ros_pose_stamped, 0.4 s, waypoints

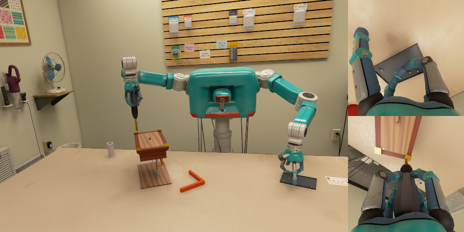R 423 -467 365, -1 0 -100, -18 -98 0, 25, tips 0 -19 122, 19 0 122, 0 19 123, -18 0 122. L 559 303 46, -1 -6 -100, -9 -99 6, 0, tips 0 5 111, 88 0 115, 0 -6 111, -90 0 114. Base. Camera 1654 -11 643, -95 -19 -27, -17 98 -7
right_pose: {position: {x: 0.4230, y: -0.4670, z: 0.3653}, orientation: {x: -0.996, y: 0.089, z: 0.004, w: 0.001}}
right_gripper: {position: 0.0249}
right_thumb: {thumb_x: 0.0000, thumb_y: -0.0193, thumb_z: 0.1223}
right_index: {index_x: 0.0192, index_y: 0.0000, index_z: 0.1222}
right_middle: {middle_x: 0.0000, middle_y: 0.0190, middle_z: 0.1232}
right_ring: {ring_x: -0.0178, ring_y: 0.0000, ring_z: 0.1222}
left_pose: {position: {x: 0.5592, y: 0.3029, z: 0.0456}, orientation: {x: 0.999, y: -0.043, z: -0.005, w: 0.029}}
left_gripper: {position: 0.0000}
left_thumb: {thumb_x: 0.0000, thumb_y: 0.0046, thumb_z: 0.1113}
left_index: {index_x: 0.0878, index_y: 0.0000, index_z: 0.1149}
left_middle: {middle_x: 0.0000, middle_y: -0.0062, middle_z: 0.1113}
left_ring: {ring_x: -0.0901, ring_y: 0.0000, ring_z: 0.1139}
base: {forward: 0.0000, left: 0.0000, turn_left: 0.000}

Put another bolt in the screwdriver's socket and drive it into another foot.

right_pose: {position: {x: 0.4242, y: -0.4304, z: 0.3913}, orientation: {x: -0.993, y: 0.114, z: 0.004, w: 0.028}}
right_gripper: {position: 0.0101}
right_thumb: {thumb_x: 0.0010, thumb_y: 0.0057, thumb_z: 0.1073}
right_index: {index_x: -0.0139, index_y: -0.0020, index_z: 0.0991}
right_middle: {middle_x: 0.0040, middle_y: -0.0160, middle_z: 0.0990}
right_ring: {ring_x: 0.0113, ring_y: -0.0030, ring_z: 0.1032}
left_pose: {position: {x: 0.5335, y: 0.2639, z: 0.0830}, orientation: {x: 0.975, y: 0.154, z: -0.038, w: 0.157}}
left_thumb: {thumb_x: 0.0000, thumb_y: 0.0029, thumb_z: 0.1101}
left_index: {index_x: 0.0887, index_y: 0.0000, index_z: 0.1143}
left_middle: {middle_x: 0.0000, middle_y: -0.0031, middle_z: 0.1094}
left_ring: {ring_x: -0.0908, ring_y: 0.0000, ring_z: 0.1123}
